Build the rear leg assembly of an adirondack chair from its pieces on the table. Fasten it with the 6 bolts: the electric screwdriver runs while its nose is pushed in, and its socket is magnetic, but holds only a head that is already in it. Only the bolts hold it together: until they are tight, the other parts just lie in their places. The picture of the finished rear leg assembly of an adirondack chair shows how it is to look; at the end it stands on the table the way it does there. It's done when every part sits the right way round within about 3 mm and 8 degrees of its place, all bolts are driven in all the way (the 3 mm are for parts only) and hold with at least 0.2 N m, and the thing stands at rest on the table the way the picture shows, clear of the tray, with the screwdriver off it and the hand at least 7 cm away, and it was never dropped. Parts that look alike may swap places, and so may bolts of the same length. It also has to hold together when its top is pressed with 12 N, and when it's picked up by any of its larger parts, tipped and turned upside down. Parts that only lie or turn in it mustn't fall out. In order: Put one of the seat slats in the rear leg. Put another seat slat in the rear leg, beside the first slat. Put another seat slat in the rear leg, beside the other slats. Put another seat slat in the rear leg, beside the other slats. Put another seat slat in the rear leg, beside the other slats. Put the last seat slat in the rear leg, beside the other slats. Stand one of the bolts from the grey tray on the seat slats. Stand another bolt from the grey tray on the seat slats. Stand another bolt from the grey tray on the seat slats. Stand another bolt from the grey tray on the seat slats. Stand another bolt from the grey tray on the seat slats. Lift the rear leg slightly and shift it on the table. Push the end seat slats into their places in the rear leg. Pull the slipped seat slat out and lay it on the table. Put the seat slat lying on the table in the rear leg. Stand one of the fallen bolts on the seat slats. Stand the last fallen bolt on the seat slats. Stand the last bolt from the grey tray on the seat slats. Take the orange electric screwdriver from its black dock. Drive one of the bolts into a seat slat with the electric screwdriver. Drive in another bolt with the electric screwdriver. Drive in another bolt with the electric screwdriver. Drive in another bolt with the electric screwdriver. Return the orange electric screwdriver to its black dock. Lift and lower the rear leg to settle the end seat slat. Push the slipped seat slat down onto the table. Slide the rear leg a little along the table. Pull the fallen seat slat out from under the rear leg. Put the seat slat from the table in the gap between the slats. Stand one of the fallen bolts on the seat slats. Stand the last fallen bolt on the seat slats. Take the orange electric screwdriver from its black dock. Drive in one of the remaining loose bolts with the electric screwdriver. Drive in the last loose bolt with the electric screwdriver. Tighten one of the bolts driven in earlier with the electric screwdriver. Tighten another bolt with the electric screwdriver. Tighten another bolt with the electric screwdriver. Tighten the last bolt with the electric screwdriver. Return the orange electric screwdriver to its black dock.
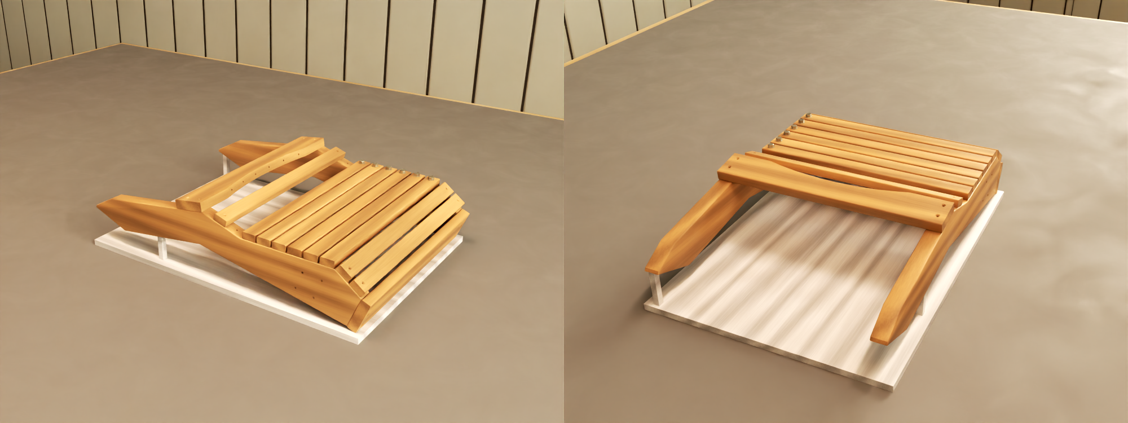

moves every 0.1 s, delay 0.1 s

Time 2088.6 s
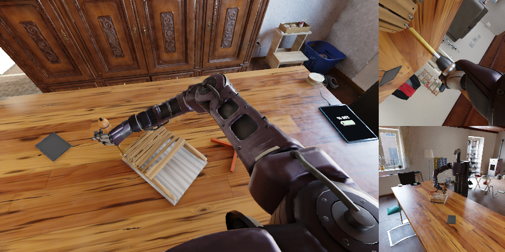C554 R424622334404509527475516405000t515559595i517562605m504535602r490552602l480578590e519571324 E476553

Rr500498500l503502499
Rm500497498
Rr500499500
R499501499t503519484m500496498r500503501l502501500
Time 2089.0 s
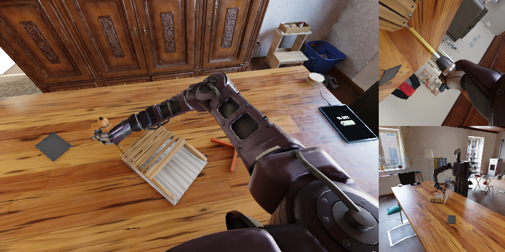C554 R424621334404508527475516405000t515559595i518563605m504535601r490550601l480579590e519570324 E476553

R500502498
R500502498
R500501498t503518485r499500500l502500500
R499501498r499499499
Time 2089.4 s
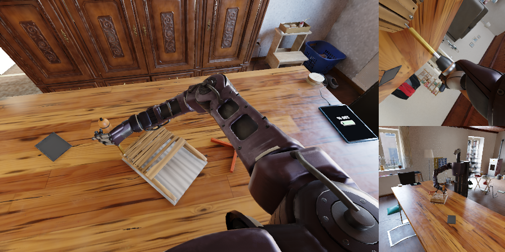C554 R425622334404508527475516405000t516559594i518563605m504535602r490553602l480578590e519571324 E476553

R500501498
R500502499l502501499
Rt502518486r500498499
R499501498r500497499
